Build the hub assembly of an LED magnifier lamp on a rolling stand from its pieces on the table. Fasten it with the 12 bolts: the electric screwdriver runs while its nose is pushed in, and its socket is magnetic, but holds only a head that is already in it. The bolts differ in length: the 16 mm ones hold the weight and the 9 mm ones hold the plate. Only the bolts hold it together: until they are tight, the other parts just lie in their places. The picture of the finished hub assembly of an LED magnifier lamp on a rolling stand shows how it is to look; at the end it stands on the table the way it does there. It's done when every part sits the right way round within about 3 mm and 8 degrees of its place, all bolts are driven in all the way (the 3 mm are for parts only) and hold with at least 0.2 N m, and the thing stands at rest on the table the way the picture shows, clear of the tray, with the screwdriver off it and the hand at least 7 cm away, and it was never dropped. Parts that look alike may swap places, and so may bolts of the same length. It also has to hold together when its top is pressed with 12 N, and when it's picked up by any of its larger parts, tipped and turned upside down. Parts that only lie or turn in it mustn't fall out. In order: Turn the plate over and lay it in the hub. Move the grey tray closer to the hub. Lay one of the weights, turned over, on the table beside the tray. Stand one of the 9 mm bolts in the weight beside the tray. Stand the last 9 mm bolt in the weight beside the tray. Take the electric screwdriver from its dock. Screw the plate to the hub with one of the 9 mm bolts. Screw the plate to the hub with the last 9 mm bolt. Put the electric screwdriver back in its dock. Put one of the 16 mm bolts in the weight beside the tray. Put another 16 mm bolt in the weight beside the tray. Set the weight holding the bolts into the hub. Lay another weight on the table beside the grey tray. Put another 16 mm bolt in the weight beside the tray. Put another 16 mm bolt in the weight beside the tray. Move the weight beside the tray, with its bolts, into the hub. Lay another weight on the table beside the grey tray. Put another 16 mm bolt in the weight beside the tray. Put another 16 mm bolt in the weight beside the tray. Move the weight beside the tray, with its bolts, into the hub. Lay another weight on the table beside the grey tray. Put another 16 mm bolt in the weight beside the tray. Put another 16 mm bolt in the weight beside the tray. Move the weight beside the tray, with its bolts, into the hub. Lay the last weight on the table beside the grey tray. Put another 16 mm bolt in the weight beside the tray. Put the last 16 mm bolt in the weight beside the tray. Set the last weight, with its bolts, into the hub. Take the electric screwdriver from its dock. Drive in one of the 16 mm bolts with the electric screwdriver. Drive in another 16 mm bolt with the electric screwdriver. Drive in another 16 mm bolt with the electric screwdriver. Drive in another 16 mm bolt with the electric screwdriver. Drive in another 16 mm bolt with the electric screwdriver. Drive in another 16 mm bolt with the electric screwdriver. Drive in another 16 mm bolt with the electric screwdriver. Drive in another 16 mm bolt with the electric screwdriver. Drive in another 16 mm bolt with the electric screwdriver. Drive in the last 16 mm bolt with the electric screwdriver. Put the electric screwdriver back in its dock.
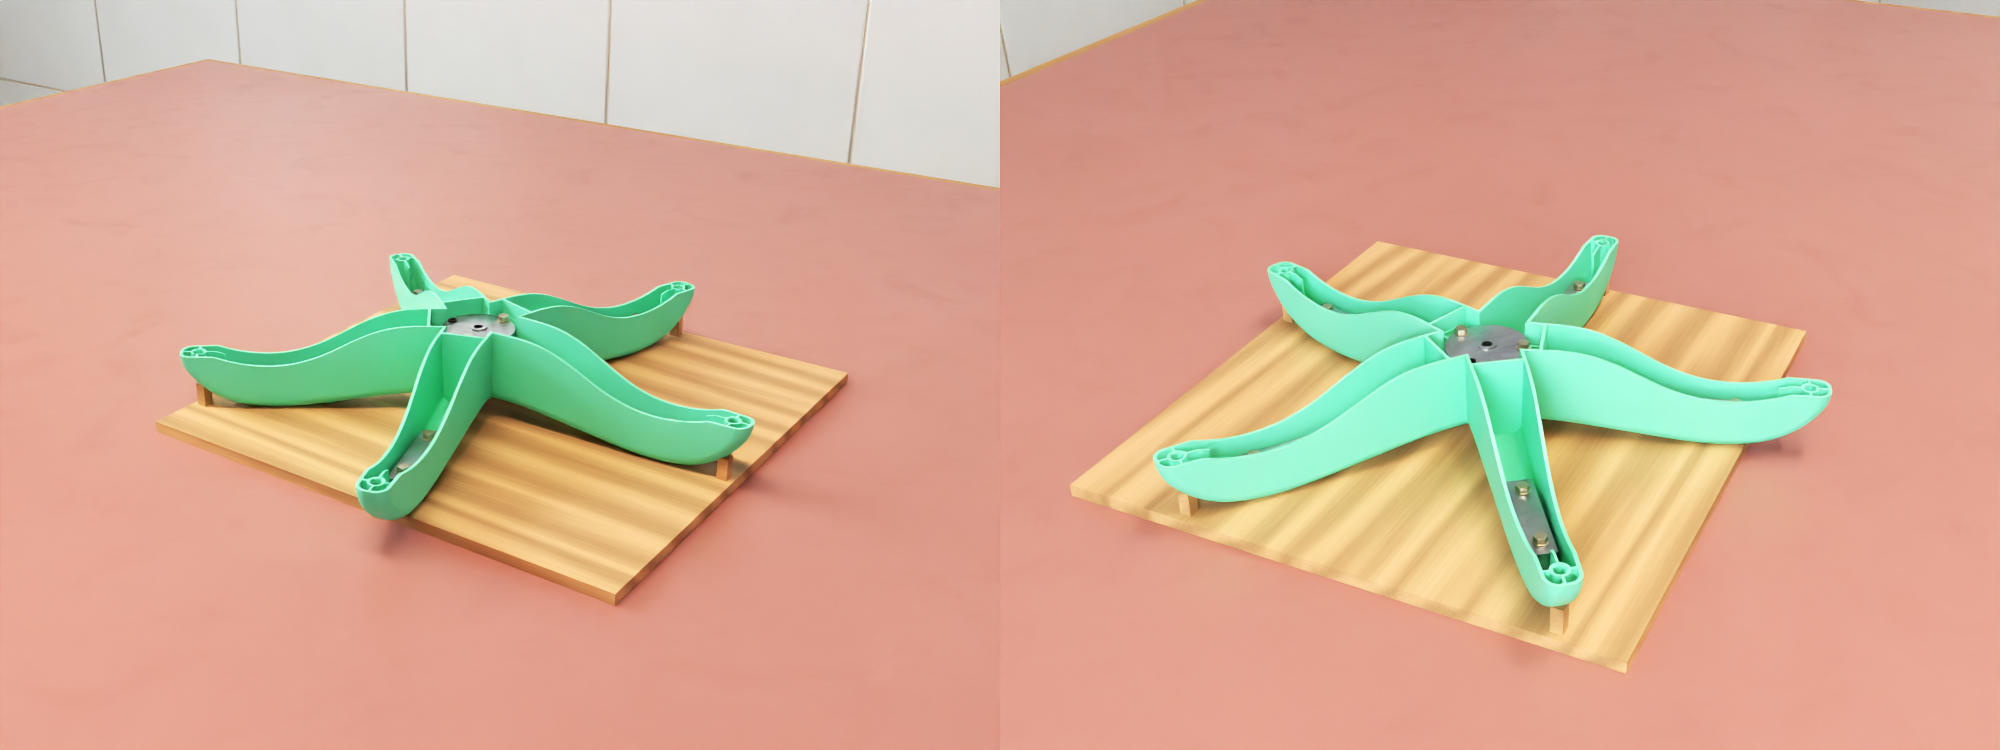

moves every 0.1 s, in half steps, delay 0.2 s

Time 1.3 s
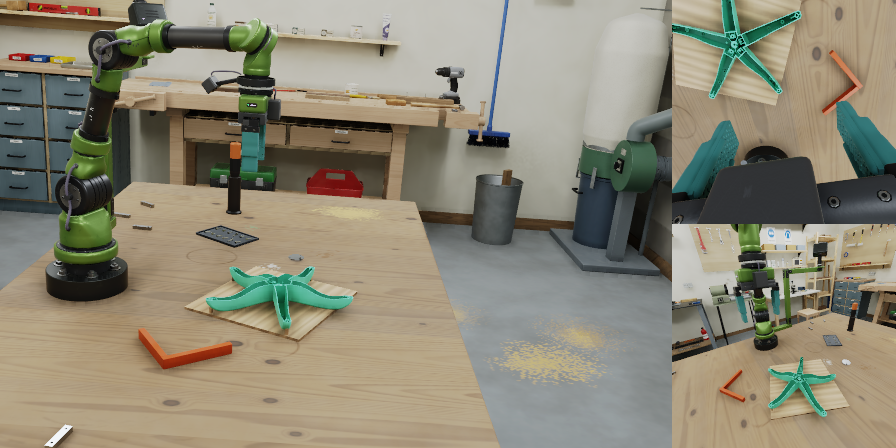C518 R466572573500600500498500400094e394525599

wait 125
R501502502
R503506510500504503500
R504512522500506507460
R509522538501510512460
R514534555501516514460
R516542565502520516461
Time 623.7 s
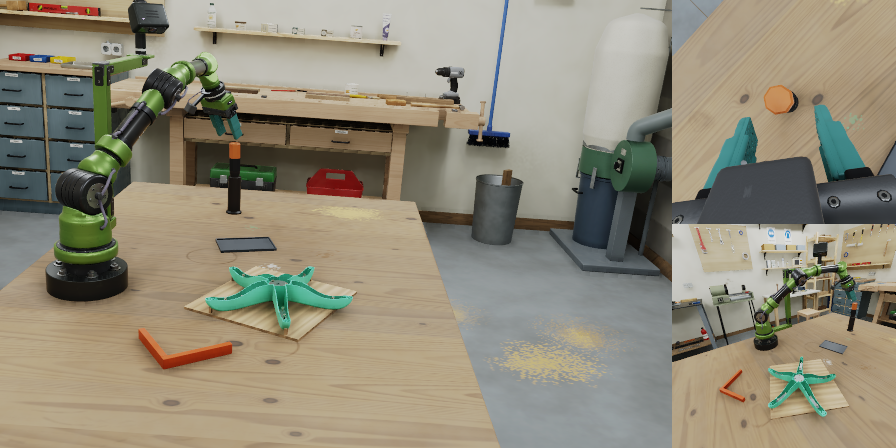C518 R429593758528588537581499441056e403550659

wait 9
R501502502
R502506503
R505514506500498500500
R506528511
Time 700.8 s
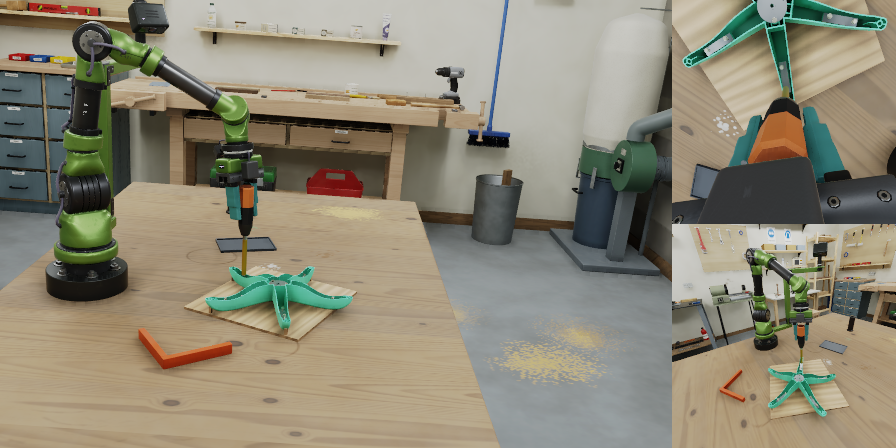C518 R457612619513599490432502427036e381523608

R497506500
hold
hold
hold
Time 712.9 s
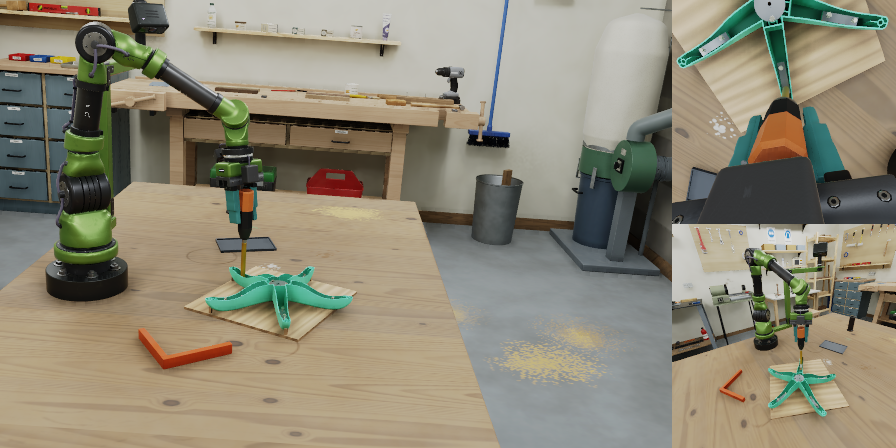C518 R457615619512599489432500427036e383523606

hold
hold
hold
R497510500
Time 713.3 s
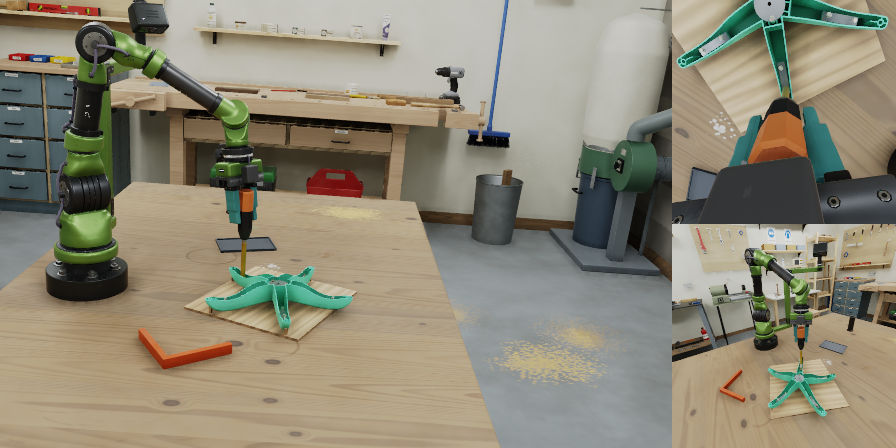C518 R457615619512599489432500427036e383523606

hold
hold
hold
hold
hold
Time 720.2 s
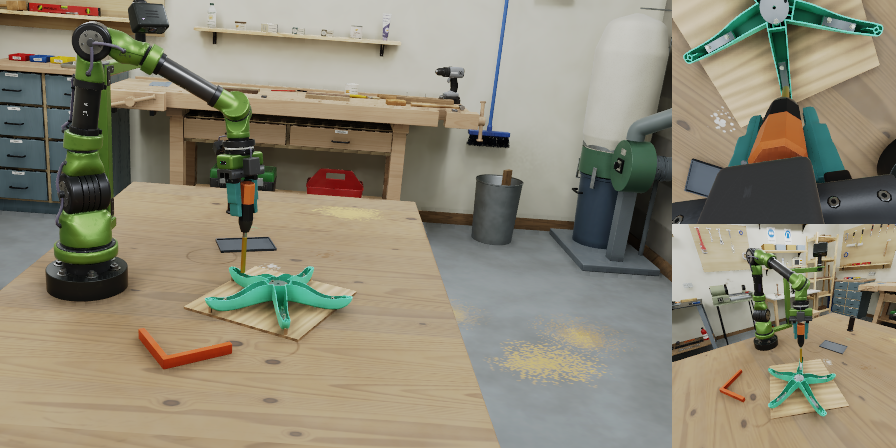C518 R458609617512599490435500424036e381523607

R526490475
R520496480
R513500488
R506500495
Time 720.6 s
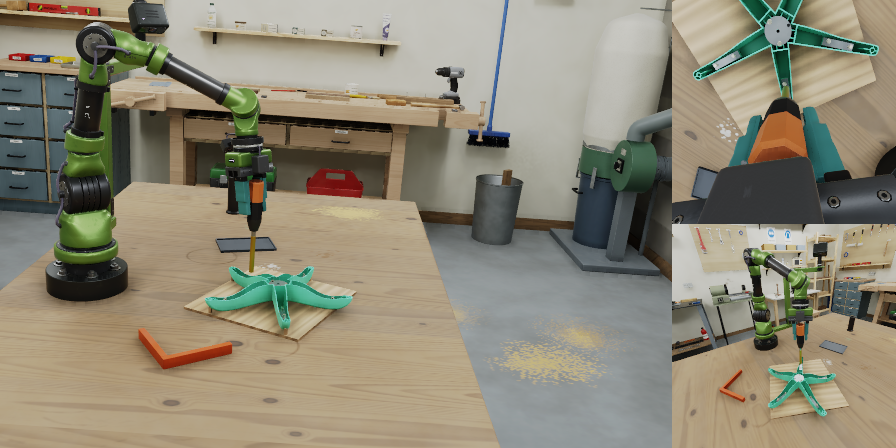C518 R463607613512599490435500424036e384523604

hold
hold
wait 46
R497504502
R496510505
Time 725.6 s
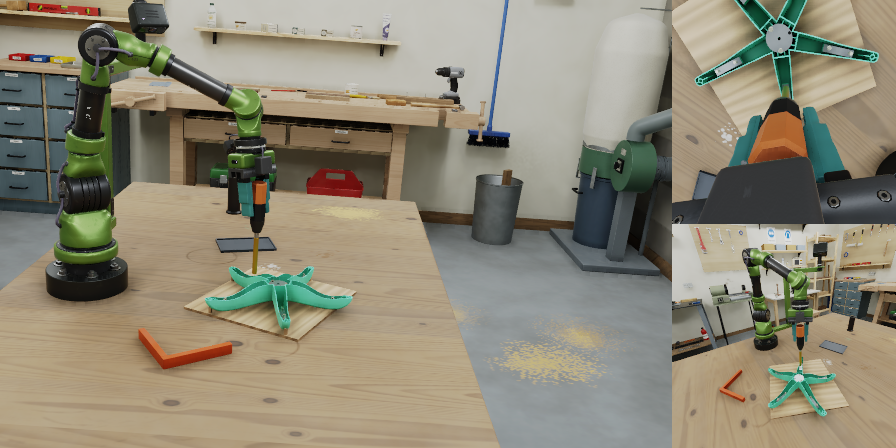C518 R464608612512599490435500424036e386523602

R496510505
R495510504
R497506502
R501504502
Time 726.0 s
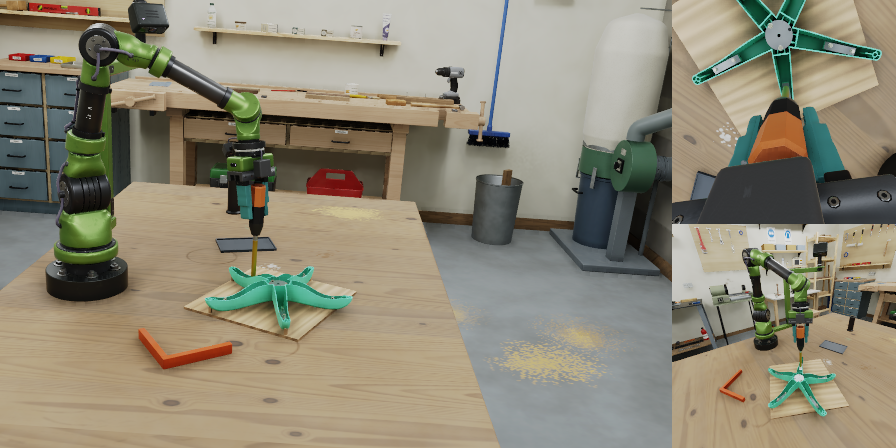C518 R463610613512599490435500424036e386523601

hold
R500502500
R500506500
R500508500
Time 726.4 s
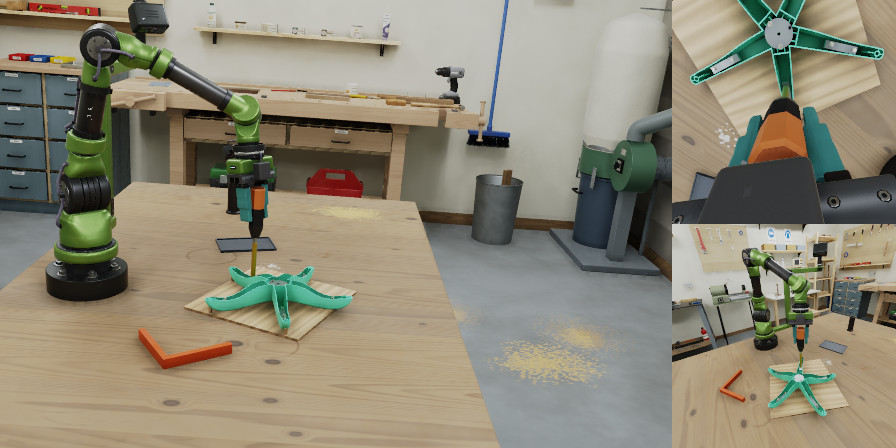C518 R463611613512599490435500424036e387524601

R498508501
R498510501
R499510498
R498510497
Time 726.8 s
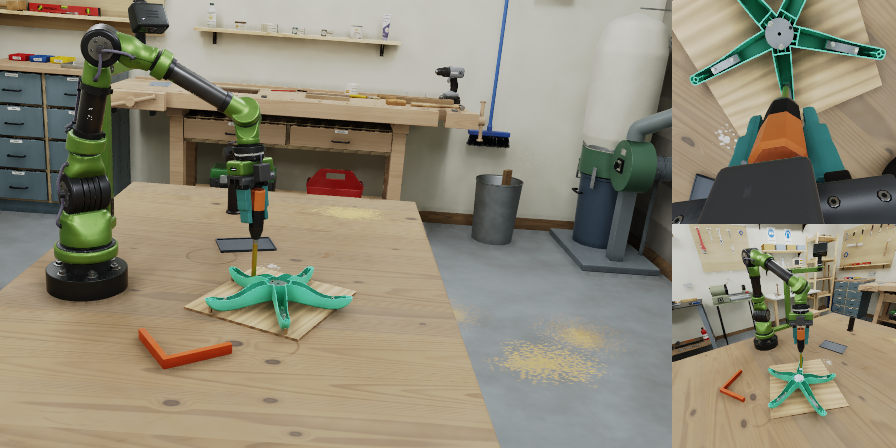C518 R463612613512599489435500424036e388524601

R496510498
R496510498
R497510500
hold
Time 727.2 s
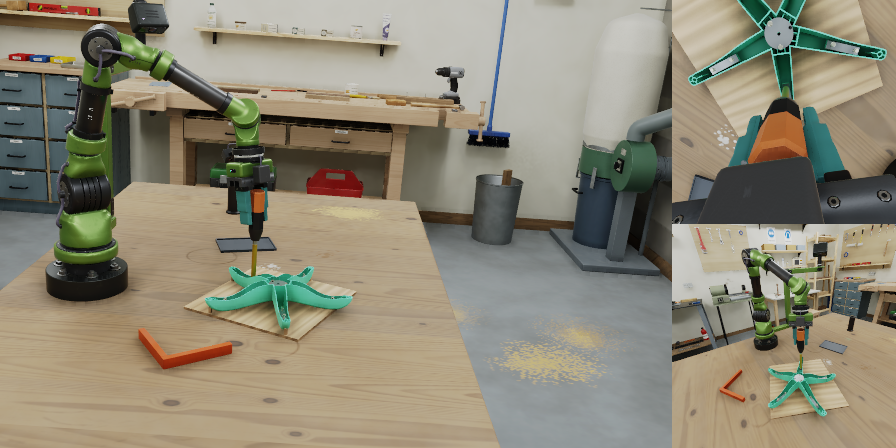C518 R463613613513599490435500424036e388524601

hold
R499508498
hold
R499508498
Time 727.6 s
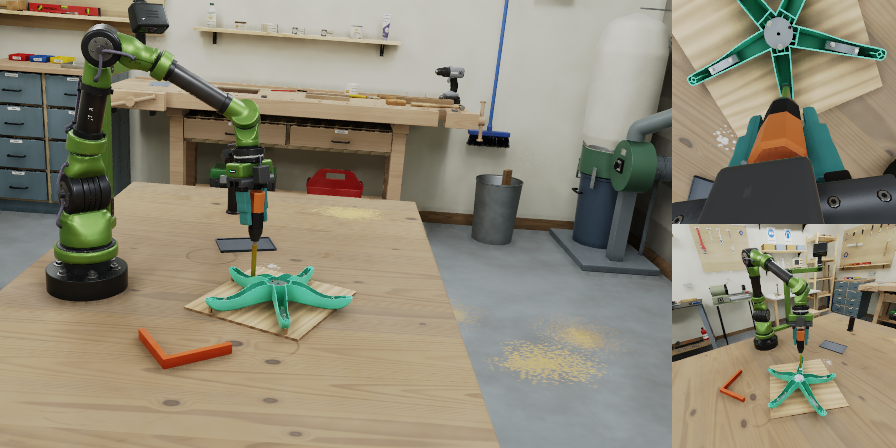C518 R463613613513599489435500424036e388524600

hold
hold
hold
hold
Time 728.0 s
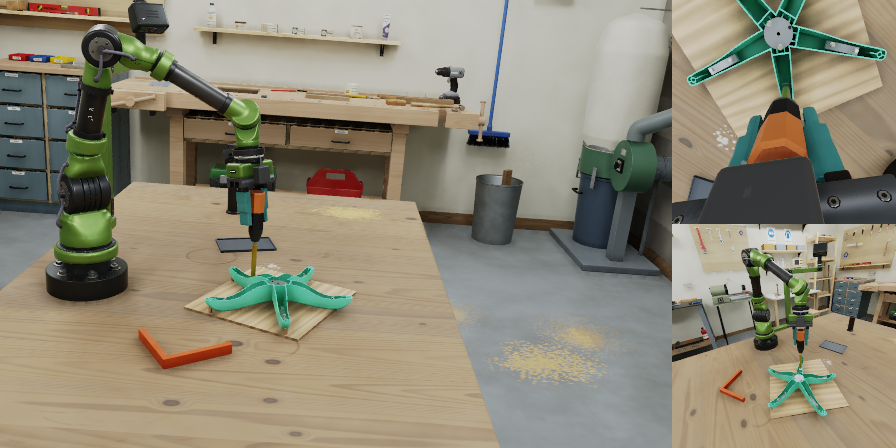C518 R463613613512599489435500424036e388524600

R499510498
hold
hold
hold
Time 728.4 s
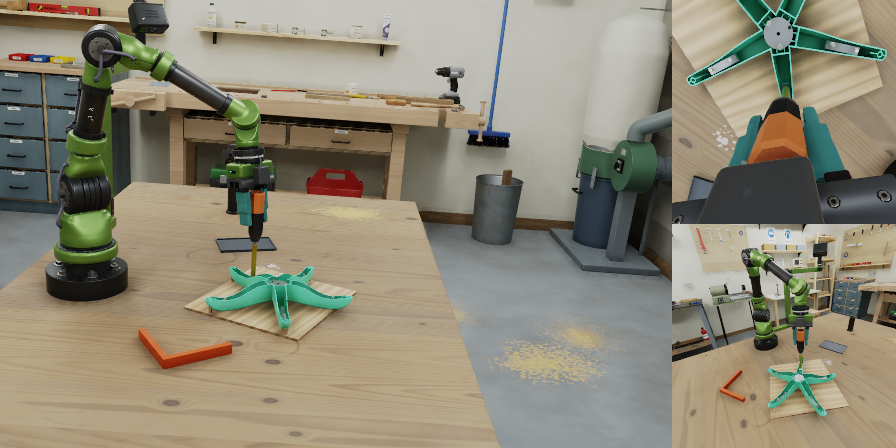C518 R463613613512599489435500424036e388524600

hold
R497508500
hold
hold
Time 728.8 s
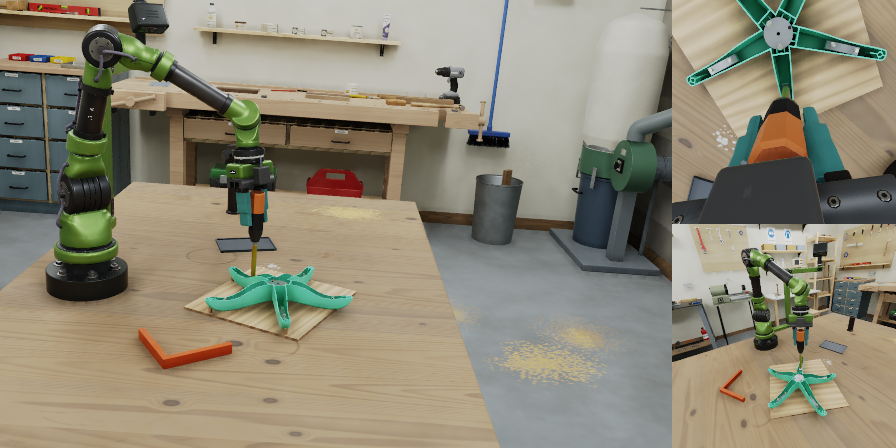C518 R463614613512599489435500424036e388524600

hold
hold
hold
R497508500
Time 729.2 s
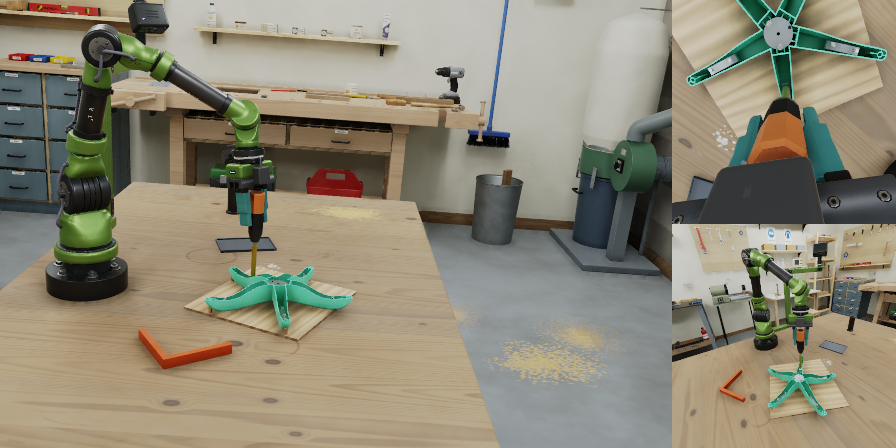C518 R463614613513599489435500424036e388524600

hold
R499508498
hold
hold
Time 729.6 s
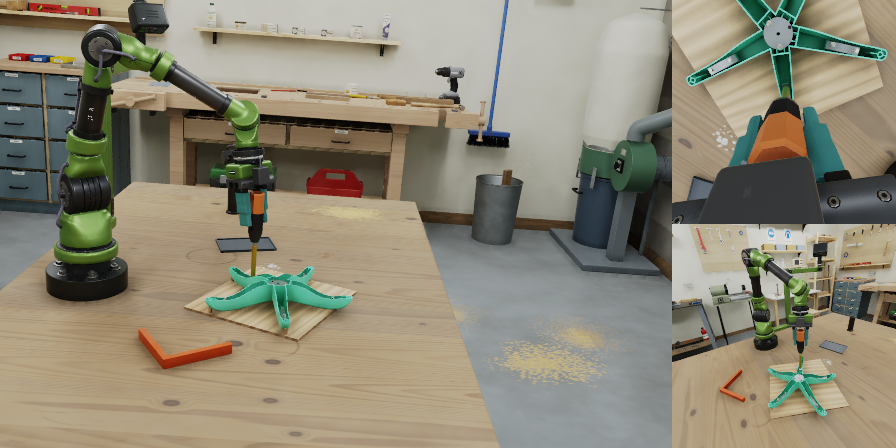C518 R463614613513599489435500424036e388524600

R497508500500500500500
hold
R499508498
hold
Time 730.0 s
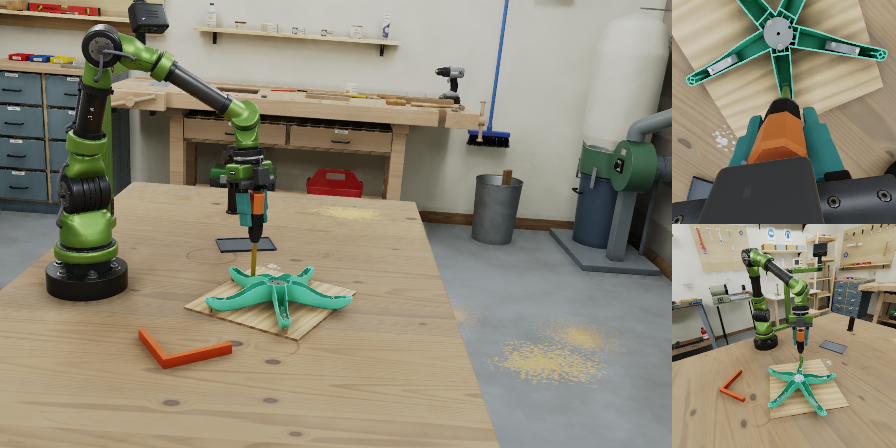C518 R463614613513599489435500424036e388524600

hold
R499508498
hold
R499508498
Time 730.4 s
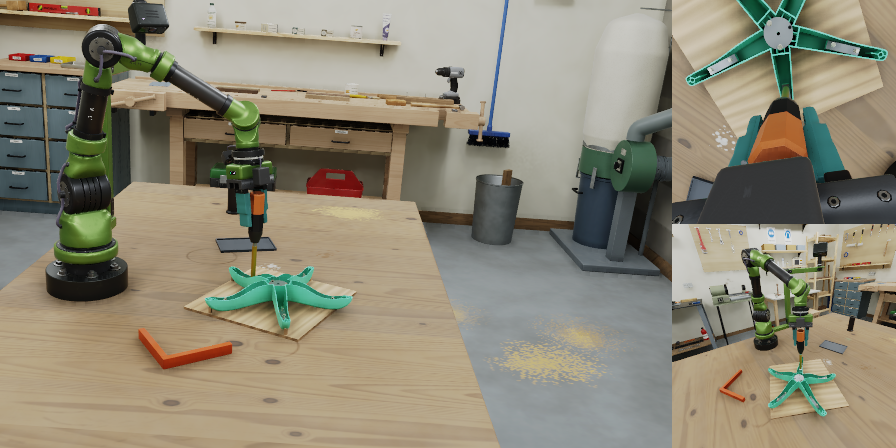C518 R463614613513599489435500424036e388524600

hold
hold
hold
hold
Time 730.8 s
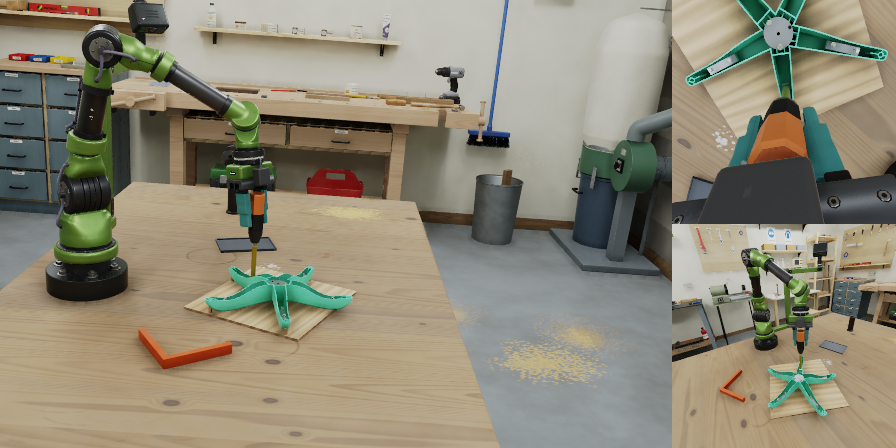C518 R463614613512599489435500424036e388524600

R499508498
hold
R499508498
hold
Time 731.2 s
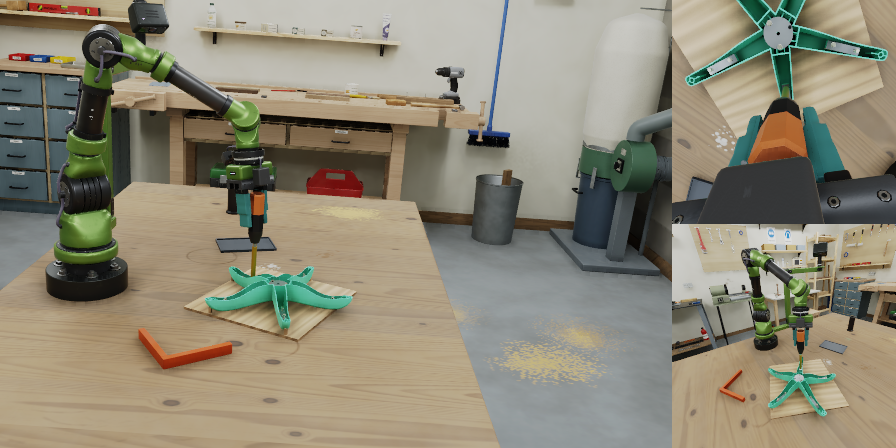C518 R463614613512599489435500424036e389524600

hold
hold
R499508498
hold
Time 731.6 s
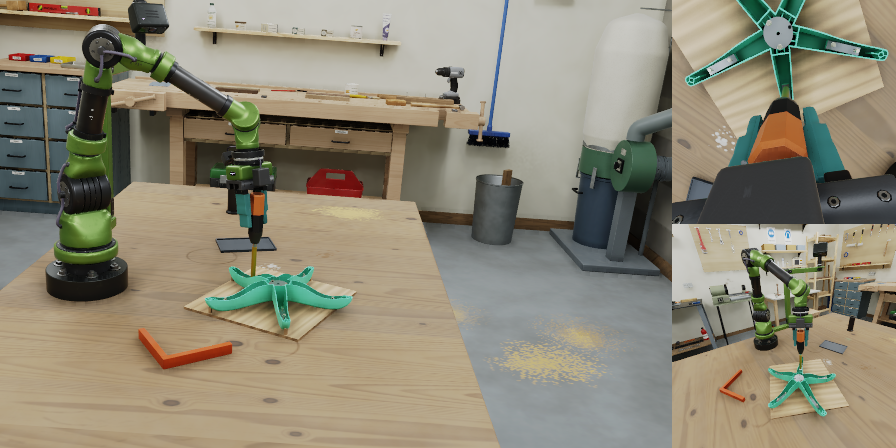C518 R463614613513599489435500424036e389524600

hold
R499508498
hold
hold
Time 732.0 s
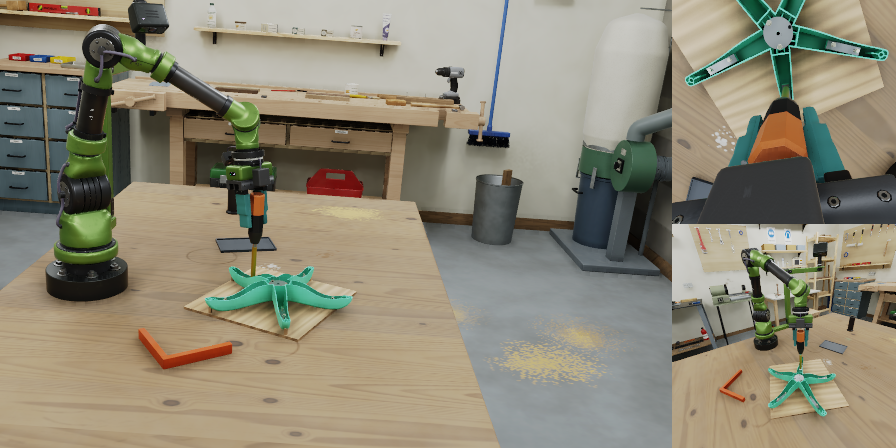C518 R463615613513599489435500424036e389524600

R499508498
hold
hold
hold
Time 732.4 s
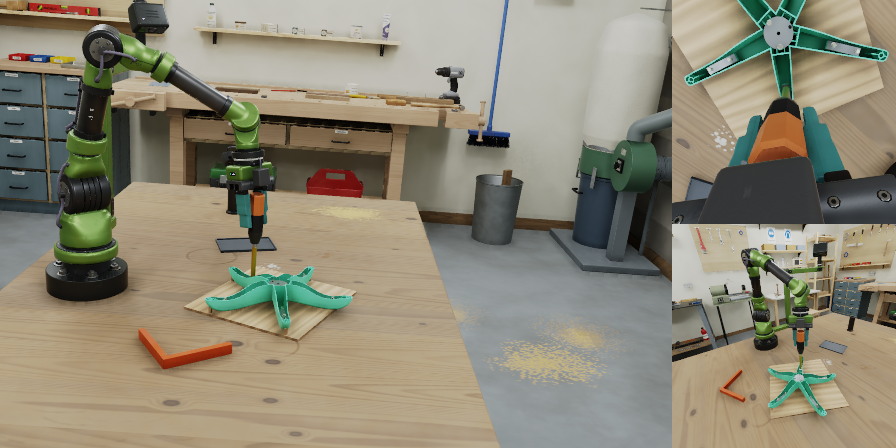C518 R463615613512599489435500424036e389524600

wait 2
R500504500
R500500500
R497498500502498499500
R497498500502494499500
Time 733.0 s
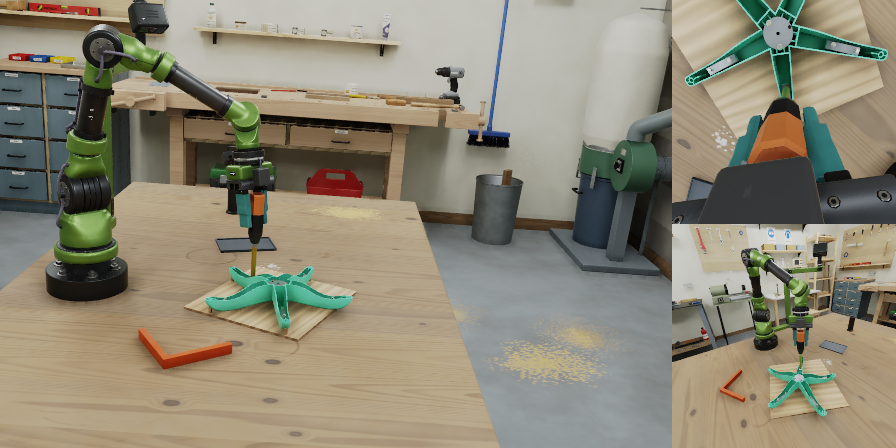C518 R463614613512599489435500424036e389524600

R500498500501492502500
R500496500501494502500
R498492501
R500484503
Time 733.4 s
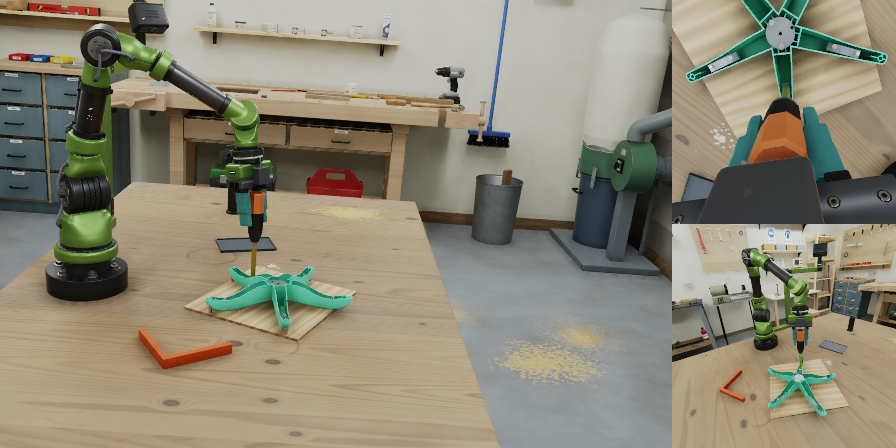C518 R463614613513599490439500421036e387524601

R500484503
hold
hold
hold
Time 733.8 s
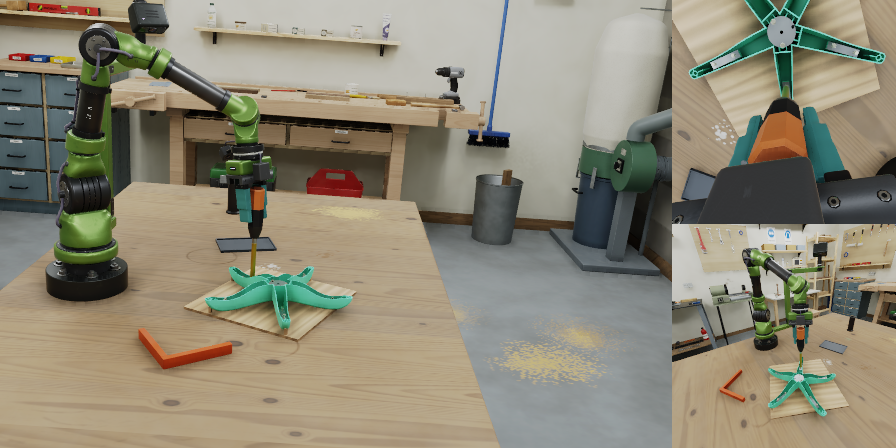C518 R463611613513599490439500421036e386523602

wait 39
R500492500
R500484500
R500474500
R500464497
R497460490
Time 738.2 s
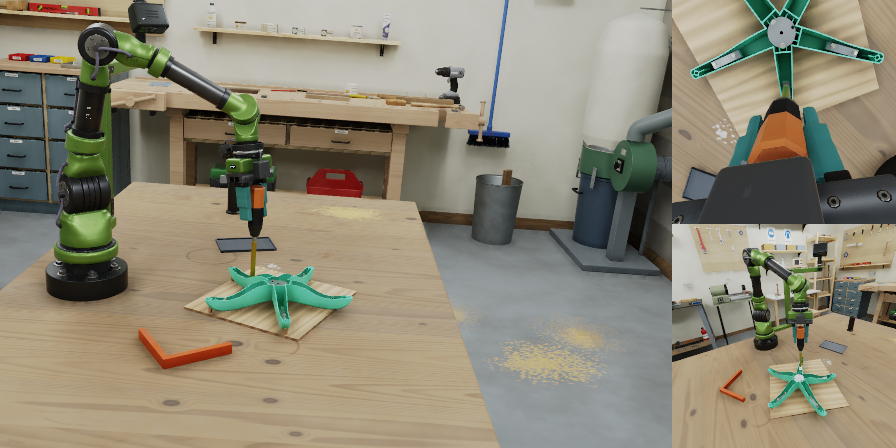C518 R463610613513599490439500421036e386523602

R493462480
R488470461
R481482444
R477496432
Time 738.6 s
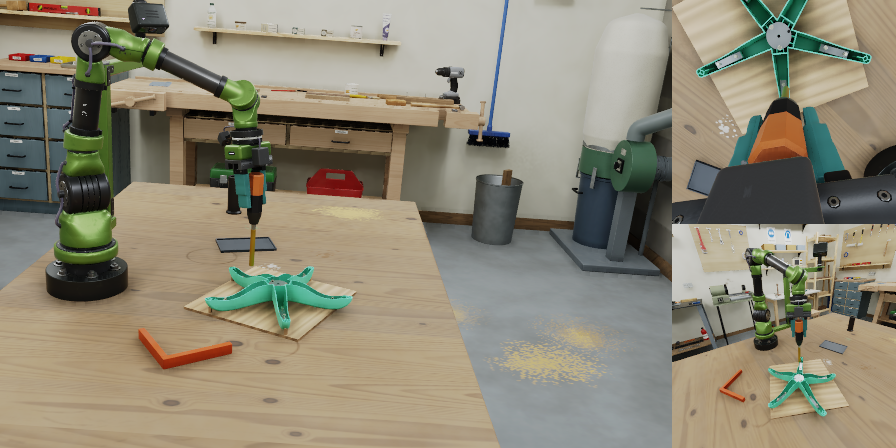C518 R462602611513599491439500421036e381523607

R475504426
R475512426
R477518432497500500500
R483522448
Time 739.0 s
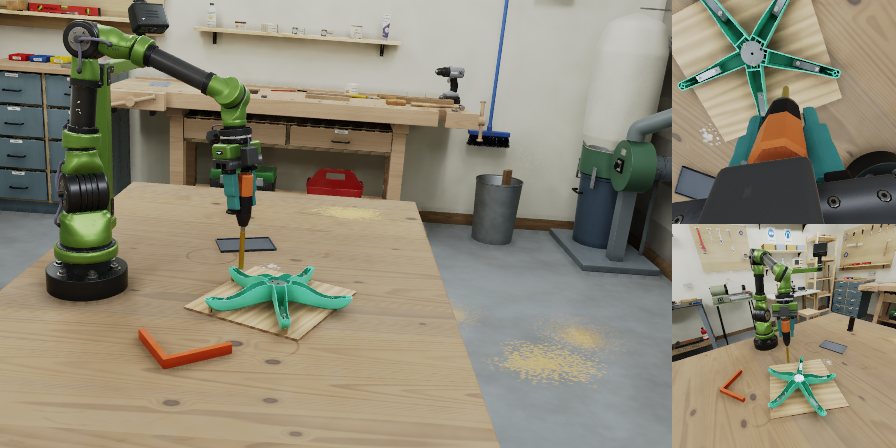C518 R457601597513599491439500421036e376522613

R488522464e502498483
R493518480500500500500
R498512494
R500504497
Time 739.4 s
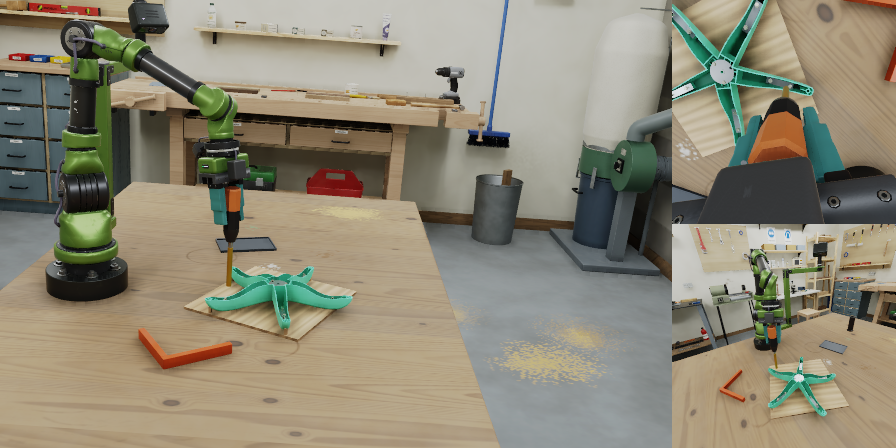C518 R453605585513599490439500421036e376522611

hold
R498500501
hold
R500498500
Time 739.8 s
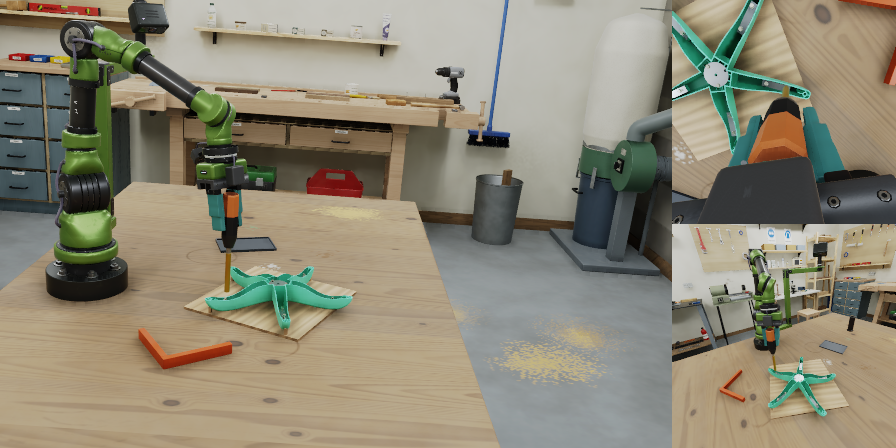C518 R453607584513599490439500421036e376522610

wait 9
R500500500
R498504501
R497508502
R496510505
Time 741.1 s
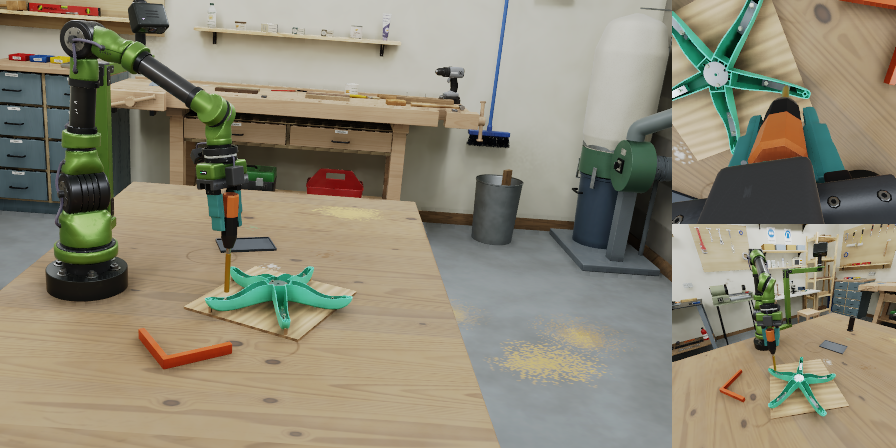C518 R453608584513599490439500421036e376522610

R496508505
R497506502
R498504501
R500504500
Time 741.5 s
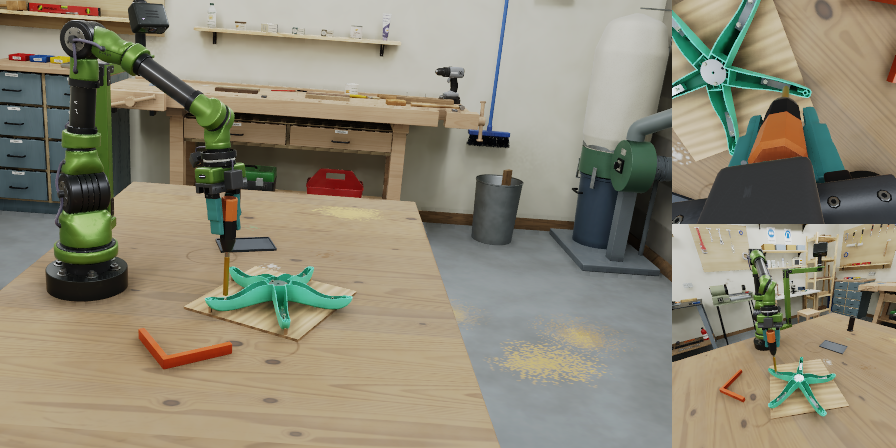C518 R452610585513599490439500421036e376522610

R500504500
R500504500
R500506500
R500508500
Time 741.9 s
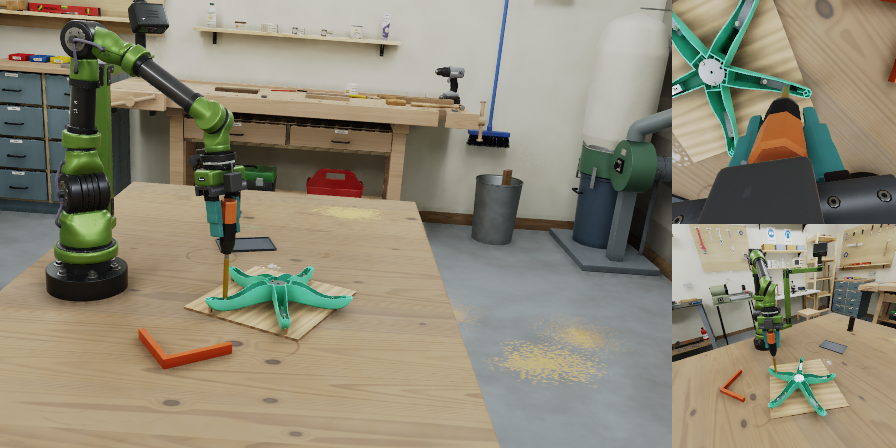C518 R452611585513599490439500421036e376522610

R498512501
R500508500
hold
R499506498
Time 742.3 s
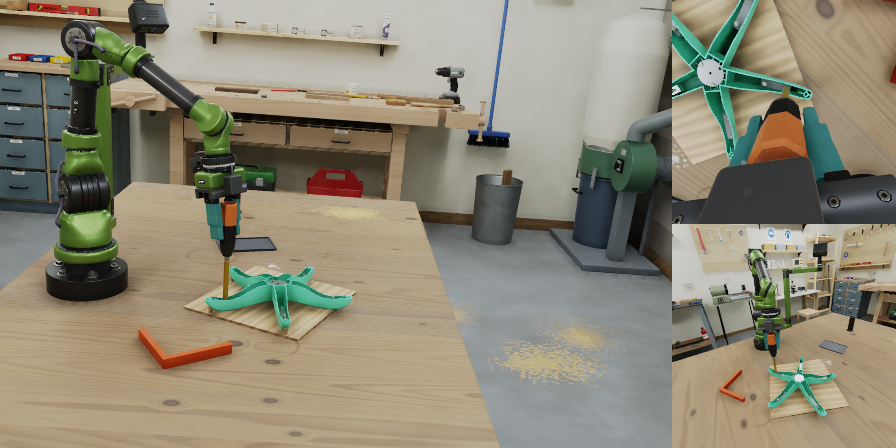C518 R452612585513599490439500421036e377522609

R500508500
hold
hold
R498506501
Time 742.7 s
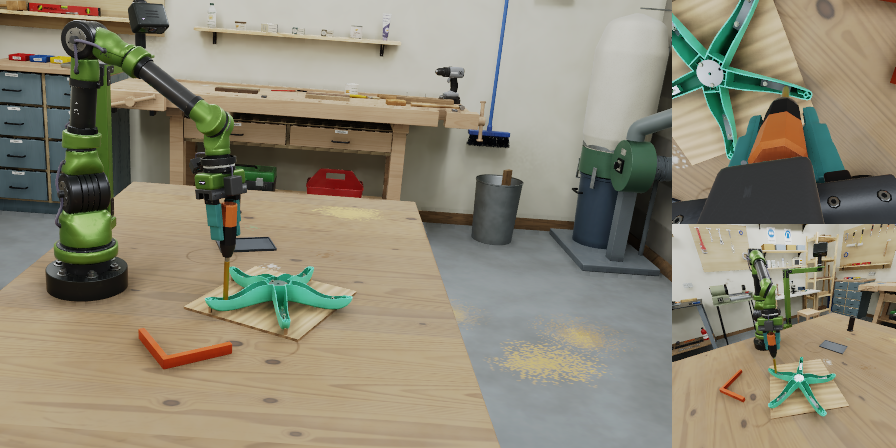C518 R452613585513599490439500421036e377522609

R497506500
R497508500
hold
R498510501
